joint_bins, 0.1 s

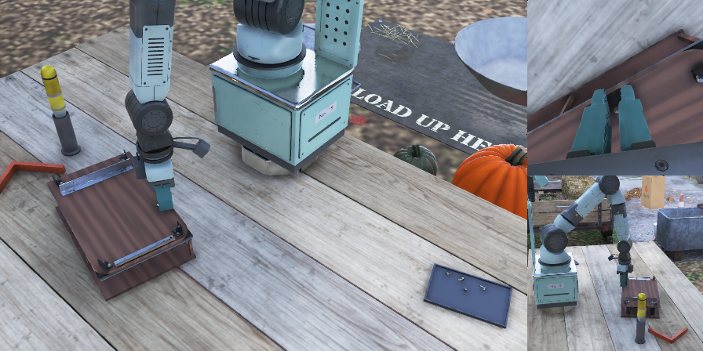R joints -11 43 -8 129 31 10 10, 360 0 87, 0 0 -100, 57 82 0, 14. Camera 835 708 871, -56 -51 -66, -67 75 -1

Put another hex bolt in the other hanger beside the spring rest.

128 128 126 125 127 131 128 38
